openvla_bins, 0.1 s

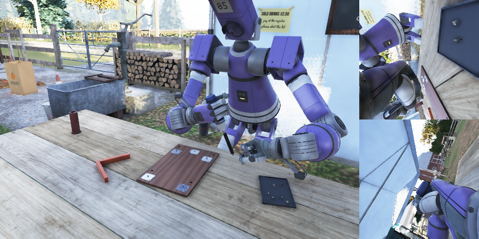R 167 -66 778, 90 -41 -12, -1 27 -96, 0, tips 34 65 102, 20 38 68, 6 37 67, -9 34 61. L 195 135 832, -87 38 31, -22 25 -94, 0, tips 18 -42 105, 19 -53 107, 7 -43 67, -10 -41 60. Base. Camera 498, 0 -94 -35

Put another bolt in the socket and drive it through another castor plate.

127 128 130 128 129 129 0 128 129 127 128 127 128 128 128 128 128 128 128 129 128 128 128 128 128 0 128 130 129 128 126 128 128 128 130 128 128 130 128 128 128
